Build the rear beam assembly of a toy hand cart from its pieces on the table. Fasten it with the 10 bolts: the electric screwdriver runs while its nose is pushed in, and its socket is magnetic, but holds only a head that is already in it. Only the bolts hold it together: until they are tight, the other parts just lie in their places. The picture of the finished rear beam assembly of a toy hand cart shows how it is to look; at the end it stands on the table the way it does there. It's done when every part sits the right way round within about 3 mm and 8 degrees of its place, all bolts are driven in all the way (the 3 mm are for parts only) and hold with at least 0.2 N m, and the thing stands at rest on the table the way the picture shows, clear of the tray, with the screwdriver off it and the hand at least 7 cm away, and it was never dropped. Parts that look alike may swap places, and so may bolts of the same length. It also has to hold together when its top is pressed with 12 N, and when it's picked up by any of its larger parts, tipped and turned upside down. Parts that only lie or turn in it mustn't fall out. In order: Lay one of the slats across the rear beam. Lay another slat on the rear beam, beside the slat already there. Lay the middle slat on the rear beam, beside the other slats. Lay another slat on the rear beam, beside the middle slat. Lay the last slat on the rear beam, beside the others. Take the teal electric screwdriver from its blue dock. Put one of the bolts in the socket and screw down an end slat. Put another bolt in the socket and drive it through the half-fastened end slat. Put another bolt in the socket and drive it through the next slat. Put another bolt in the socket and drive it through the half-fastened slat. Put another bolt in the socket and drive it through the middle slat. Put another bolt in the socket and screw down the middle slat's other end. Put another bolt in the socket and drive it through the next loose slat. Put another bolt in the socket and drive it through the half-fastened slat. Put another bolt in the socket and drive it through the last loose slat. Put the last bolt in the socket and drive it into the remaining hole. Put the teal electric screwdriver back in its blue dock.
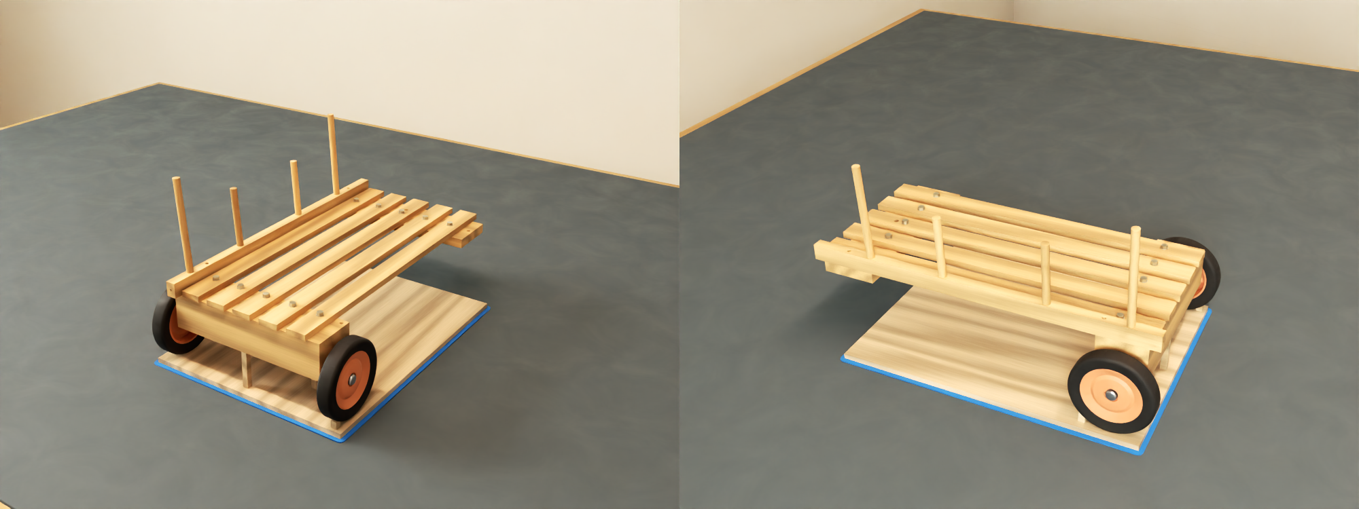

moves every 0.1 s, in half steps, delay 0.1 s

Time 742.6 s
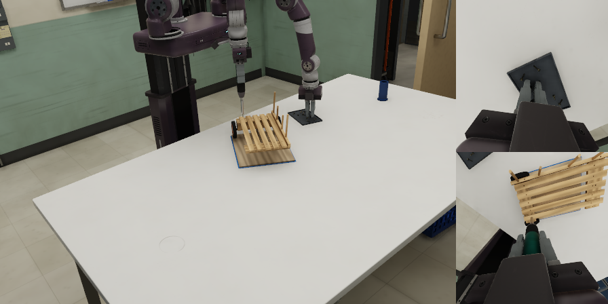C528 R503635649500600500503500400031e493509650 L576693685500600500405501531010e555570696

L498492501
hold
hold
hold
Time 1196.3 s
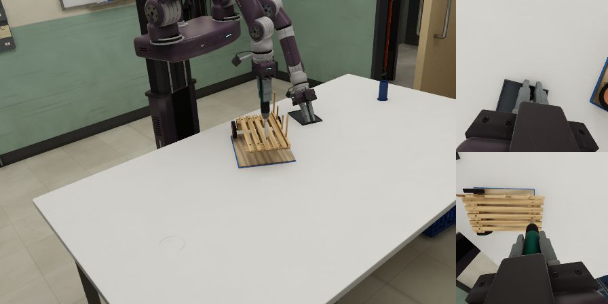C528 R521634594502600501529500404031e487521619 L574695672519587454408500461013e537581711

hold
hold
hold
hold
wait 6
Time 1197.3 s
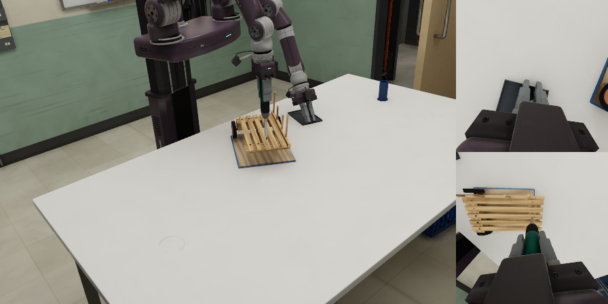C528 R521634594502600500529500404031e487521619 L574695672520587454408500461013e538581711

hold
hold
hold
hold
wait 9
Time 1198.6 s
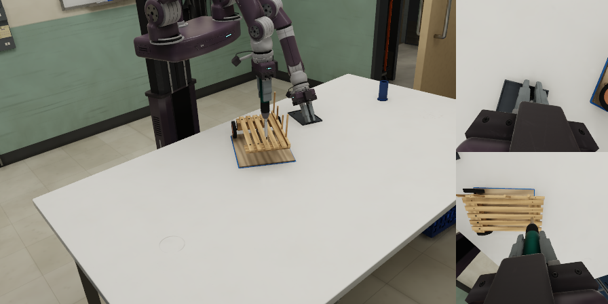C528 R521634594502600500529500404031e487521619 L574695672520587454408500461013e538581711

hold
hold
hold
hold
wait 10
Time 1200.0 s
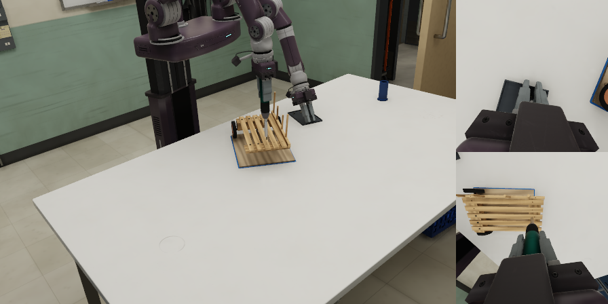C528 R521634594502600500529500404031e487521619 L574695672520587454408500461013e538581711

hold
hold
hold
hold
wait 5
